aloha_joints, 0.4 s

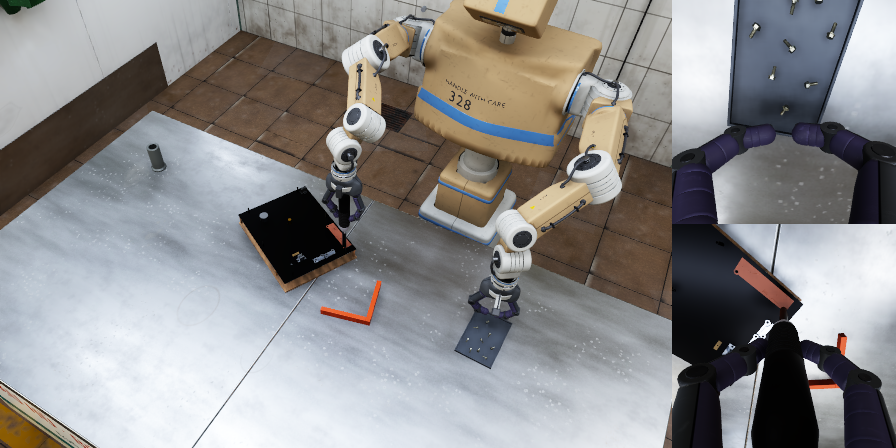R joints 113 -3 -136 51 -65 46 43, 519 -171 177, -1 1 -100, -22 98 1, 22, tips 0 -20 145, 0 19 146. L joints 97 15 -127 62 -60 20 -113, 494 255 36, 0 0 -100, 27 -96 0, 12, tips 0 14 130, 0 -14 131. Torso joints 462. Base. Camera 1356 362 1270, -55 -37 -75, -55 83 0
[1.691, 0.265, -2.210, 1.082, -1.044, 0.352, -1.979, 0.10, 0.000, 0.014, 0.130, 0.000, -0.014, 0.131, 1.977, -0.044, -2.367, 0.885, -1.128, 0.799, 0.743, 0.18, 0.000, -0.020, 0.145, 0.000, 0.019, 0.146, 0.462, 0.000, 0.000, 0.000]

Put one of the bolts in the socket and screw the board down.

[1.690, 0.264, -2.210, 1.080, -1.044, 0.353, -1.979, 0.09, 0.000, 0.014, 0.130, 0.000, -0.014, 0.131, 1.971, -0.055, -2.383, 0.863, -1.124, 0.815, 0.737, 0.06, 0.000, 0.008, 0.132, 0.000, -0.021, 0.122, 0.462, 0.000, 0.000, 0.000]
